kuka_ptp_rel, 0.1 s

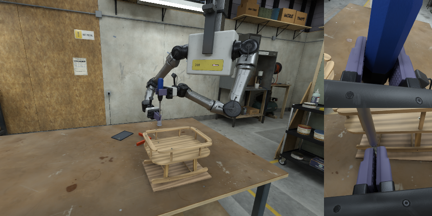R joints -9 46 -28 104 128 -33 79, 367 -198 209, 42 88 -22, 90 -43 0, 2. L joints 18 -1 -74 107 -54 -55 -118, 383 -189 379, 88 -47 -1, -47 -88 0, 32. Torso joints 539. Base. Camera 1154 319 519, -82 -51 -25, -54 84 3

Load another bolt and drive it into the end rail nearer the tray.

R: PTP_REL {A1 -0.15, A2 -0.03, A3 0.28, A4 0.34, A5 0.05, A6 0.09, A7 -0.16}
R: GRIP(4.8)
L: GRIP(19.9)
